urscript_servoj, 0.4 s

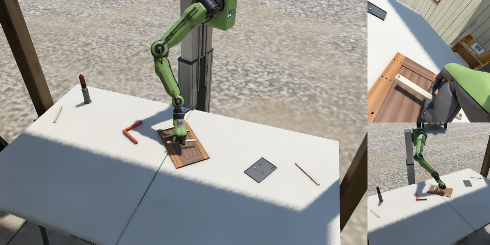R joints -37 55 76 -24 83, 243 -610 39, -1 -11 -99, 72 -69 7, 1, tips 18 35 106, 19 56 108, 6 44 64, -10 42 57. Torso joints 820. Base. Camera 995 -1527 1197, -48 59 -65, 79 62 -1
servoj([-0.6484, 0.9685, 1.3347, -0.4122, 1.4517])
rq_move(253)
set_thumb([0.018, 0.035, 0.106])
set_index([0.019, 0.056, 0.108])
set_middle([0.006, 0.044, 0.064])
set_ring([-0.010, 0.042, 0.057])
set_torso([0.820])
set_base([0.000, 0.000, 0.0000])

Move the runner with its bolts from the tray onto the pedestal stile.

servoj([-0.6884, 0.9571, 1.2555, -0.1658, 1.3694])
rq_move(255)
set_thumb([0.019, 0.038, 0.105])
set_index([0.020, 0.053, 0.106])
set_ring([-0.010, 0.042, 0.058])
set_base([0.000, 0.000, -0.0004])
